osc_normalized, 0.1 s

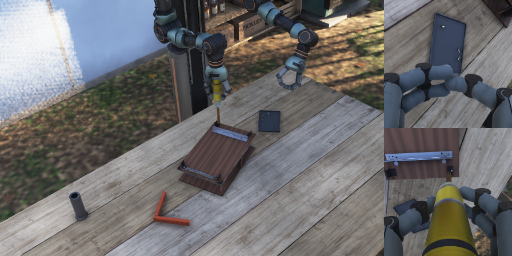R 361 -217 986, -1 2 -100, -93 -37 0, 23, tips 0 -21 145, 12 21 146, -12 19 146. L 430 107 895, 0 -56 -83, -62 -65 44, 0, tips 0 5 128, 12 -3 129, -12 -4 130. Base. Camera 1491 -1151 2012, -64 45 -63, 62 78 -8

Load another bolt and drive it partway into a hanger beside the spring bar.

[0.004, 0.003, -0.007, 0.000, 0.000, 0.000, 0.86, 0.000, 0.000, 0.000, 0.000, 0.000, 0.000, 0.000, 0.000, 0.000, 0.000, 0.000, 0.000, 0.000, 0.000, 0.000, 1.00, 0.000, 0.000, 0.000, 0.000, 0.000, 0.000, 0.000, 0.000, 0.000, 0.000, 0.000, 0.000]
